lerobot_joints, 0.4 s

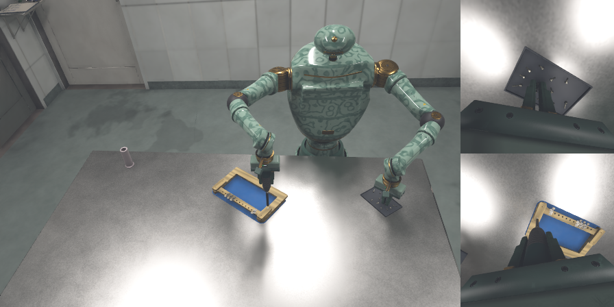R joints 114 40 -99 69 -118 111 -5, 620 -304 205, 1 0 -100, -3 -100 0, 35. L joints 84 33 -86 80 -134 98 158, 575 197 15, 0 1 -100, -64 -77 -1, 8. Torso joints 238. Base. Camera 1646 -253 1282, -74 -13 -66, -8 99 -11
{"right_j1.pos": 113.7, "right_j2.pos": 39.8, "right_j3.pos": -98.8, "right_j4.pos": 69.3, "right_j5.pos": -117.7, "right_j6.pos": 111.3, "right_j7.pos": -5.0, "right_grip.pos": 32, "left_j1.pos": 84.4, "left_j2.pos": 32.9, "left_j3.pos": -86.0, "left_j4.pos": 80.0, "left_j5.pos": -133.8, "left_j6.pos": 98.0, "left_j7.pos": 157.9, "left_grip.pos": 7, "t1.pos": 238.1, "forward.pos": 0.0, "left.pos": 0.0, "turn_left.pos": 0.0}

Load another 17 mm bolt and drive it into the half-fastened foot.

{"right_j1.pos": 113.8, "right_j2.pos": 39.7, "right_j3.pos": -98.9, "right_j4.pos": 69.3, "right_j5.pos": -117.8, "right_j6.pos": 111.4, "right_j7.pos": -5.1, "right_grip.pos": 23, "left_j1.pos": 84.3, "left_j2.pos": 32.8, "left_j3.pos": -86.0, "left_j4.pos": 80.0, "left_j5.pos": -133.9, "left_j6.pos": 97.8, "left_j7.pos": 158.0, "left_grip.pos": 4, "t1.pos": 238.1, "forward.pos": 0.0, "left.pos": 0.1, "turn_left.pos": 0.0}
